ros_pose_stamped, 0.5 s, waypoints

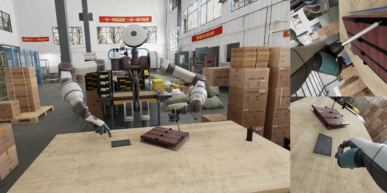R 597 -336 98, 0 0 -100, 26 97 0, 0, tips 44 95 117, 40 136 149, 8 50 80. L 560 213 184, 64 -75 -19, 77 63 10, 0, tips 47 -76 128, 30 -50 82, 8 -50 81. Base. Camera 1887 -155 630, -97 13 -19, 14 99 -3
right_pose: {position: {x: 0.5974, y: -0.3363, z: 0.0985}, orientation: {x: -0.129, y: -0.992, z: 0.001, w: 0.001}}
right_gripper: {position: 0.0000}
right_thumb: {thumb_x: 0.0443, thumb_y: 0.0954, thumb_z: 0.1171}
right_index: {index_x: 0.0399, index_y: 0.1356, index_z: 0.1495}
right_middle: {middle_x: 0.0077, middle_y: 0.0499, middle_z: 0.0803}
left_pose: {position: {x: 0.5604, y: 0.2132, z: 0.1836}, orientation: {x: 0.358, y: 0.682, z: -0.238, w: 0.592}}
left_gripper: {position: 0.0000}
left_thumb: {thumb_x: 0.0474, thumb_y: -0.0761, thumb_z: 0.1282}
left_index: {index_x: 0.0298, index_y: -0.0501, index_z: 0.0816}
left_middle: {middle_x: 0.0075, middle_y: -0.0501, middle_z: 0.0809}
base: {forward: 0.0000, left: 0.0000, turn_left: 0.000}

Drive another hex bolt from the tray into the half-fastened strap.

right_pose: {position: {x: 0.5974, y: -0.3361, z: 0.0991}, orientation: {x: -0.129, y: -0.992, z: 0.001, w: 0.001}}
right_thumb: {thumb_x: 0.0444, thumb_y: 0.0955, thumb_z: 0.1167}
right_index: {index_x: 0.0399, index_y: 0.1354, index_z: 0.1495}
right_middle: {middle_x: 0.0078, middle_y: 0.0501, middle_z: 0.0802}
left_pose: {position: {x: 0.5618, y: 0.2474, z: 0.2003}, orientation: {x: 0.287, y: 0.655, z: -0.311, w: 0.626}}
left_thumb: {thumb_x: 0.0462, thumb_y: -0.0796, thumb_z: 0.1259}
left_index: {index_x: 0.0313, index_y: -0.0582, index_z: 0.0717}
left_middle: {middle_x: 0.0076, middle_y: -0.0571, middle_z: 0.0719}
base: {forward: 0.0001, left: 0.0000, turn_left: 0.000}
